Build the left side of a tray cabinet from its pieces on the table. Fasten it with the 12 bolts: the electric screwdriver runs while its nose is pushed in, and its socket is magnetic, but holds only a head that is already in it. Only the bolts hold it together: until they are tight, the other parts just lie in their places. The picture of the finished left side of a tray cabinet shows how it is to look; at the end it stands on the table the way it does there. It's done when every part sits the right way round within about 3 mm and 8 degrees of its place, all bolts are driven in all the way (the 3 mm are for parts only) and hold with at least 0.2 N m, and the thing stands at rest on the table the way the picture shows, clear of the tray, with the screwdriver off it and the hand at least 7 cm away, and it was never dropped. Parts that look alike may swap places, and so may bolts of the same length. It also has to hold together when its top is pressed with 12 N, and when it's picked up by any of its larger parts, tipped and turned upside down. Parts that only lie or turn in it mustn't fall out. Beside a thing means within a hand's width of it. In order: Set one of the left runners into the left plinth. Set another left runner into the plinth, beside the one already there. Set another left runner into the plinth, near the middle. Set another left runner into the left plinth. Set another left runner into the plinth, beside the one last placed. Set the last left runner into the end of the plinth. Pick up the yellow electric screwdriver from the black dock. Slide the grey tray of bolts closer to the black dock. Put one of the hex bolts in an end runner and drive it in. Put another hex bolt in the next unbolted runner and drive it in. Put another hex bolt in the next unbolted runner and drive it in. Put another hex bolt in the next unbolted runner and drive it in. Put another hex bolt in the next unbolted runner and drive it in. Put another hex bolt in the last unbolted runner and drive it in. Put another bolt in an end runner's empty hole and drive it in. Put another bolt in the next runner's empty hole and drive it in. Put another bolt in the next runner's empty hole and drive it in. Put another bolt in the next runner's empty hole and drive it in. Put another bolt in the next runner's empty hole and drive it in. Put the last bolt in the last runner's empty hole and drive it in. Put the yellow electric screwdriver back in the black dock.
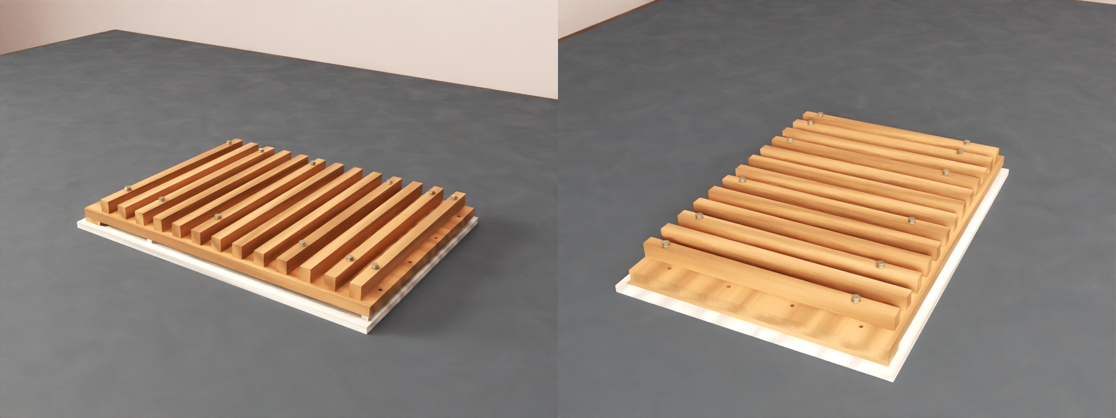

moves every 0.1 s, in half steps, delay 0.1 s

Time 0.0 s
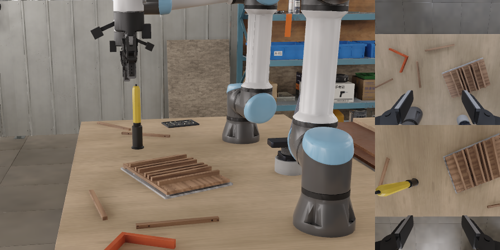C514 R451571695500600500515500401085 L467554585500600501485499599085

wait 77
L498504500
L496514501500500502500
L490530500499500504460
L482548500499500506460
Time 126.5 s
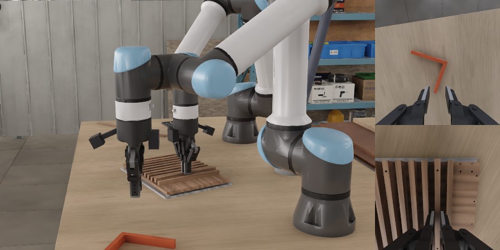C514 R502631630500600501550500413008 L475608523500600501500499600031

R500500500502500502500
hold
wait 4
R500502500
R500504500
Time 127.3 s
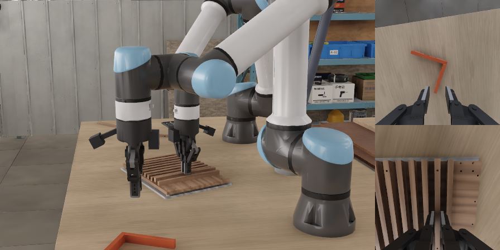C514 R502631630499600502550503413008 L475608523500600501500499600031

hold
R500504500
hold
R500504500
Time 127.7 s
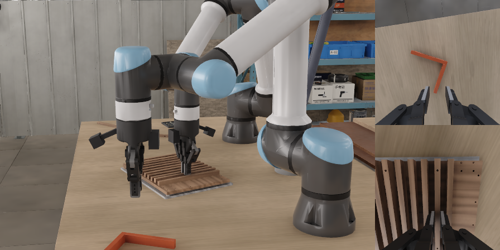C514 R502631629499600502550502413008 L475608523500600501500499600031

hold
R500504500
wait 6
R500504500500500500515
R500504500500500500507
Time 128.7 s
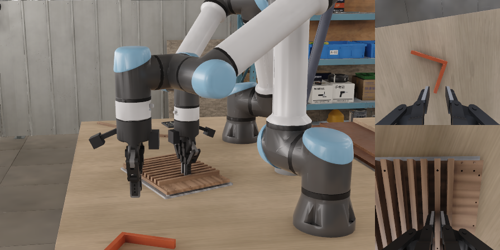C514 R502632629499600502550502413008 L475608523500600501500499600031

hold
hold
hold
hold
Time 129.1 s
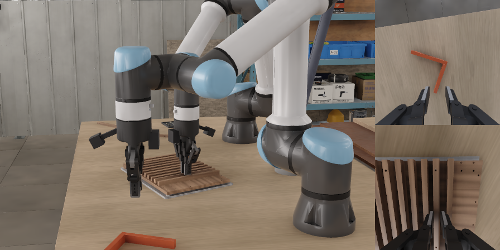C514 R502631629499600502550503413015 L475608523500600501500499600031

R500506500
hold
R500502500
R500496500
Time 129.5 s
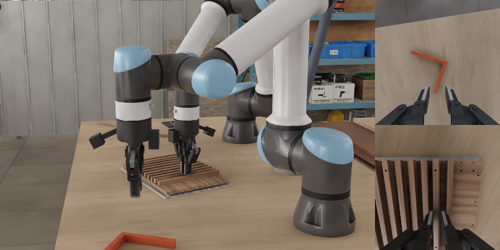C514 R502631629499600502550502413015 L475608523500600501500499600031

R502486500
R502476500
R500472500
R498476500
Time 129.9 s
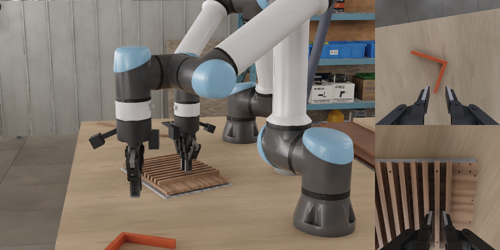C514 R502628629499600502550502413016 L475608523500600501500499600031

R498484500
R500492500
R500496500
hold
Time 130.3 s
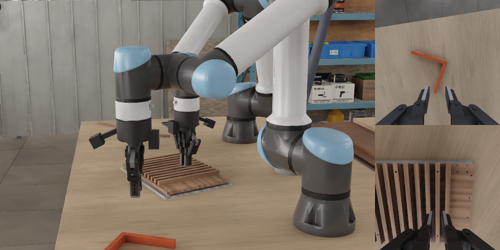C514 R502625629499600502550502413016 L475608523500600501500499600031

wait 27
R502500502500502500500
R508500509500504500500
R516500521500506500514
R530500539502512500500
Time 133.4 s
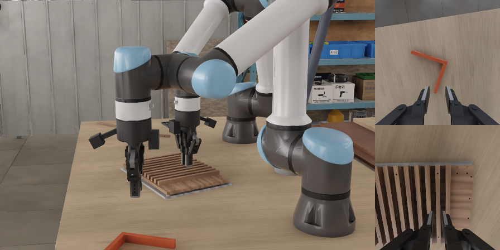C514 R503625631499600502548502412016 L475608523500600501500499600031

R543500555502518500500
R554496567502524500500
R562496578504528499500
R567496583504530499500
